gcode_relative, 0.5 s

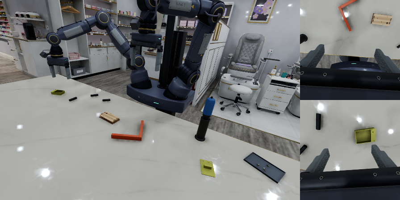R 456 -501 890, -1 1 -100, 39 -92 -1, 92. L 431 111 1067, 0 0 -100, 0 -100 0, 110. Base. Camera 934 431 1192, -79 -44 -43, -52 85 8

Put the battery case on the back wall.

T1 G91 G1 X9.9 Y-39.7 Z-57.1 A0.0 B0.4 C2.9 S92.0
T2 G91 G1 X0.1 Y-0.5 Z0.0
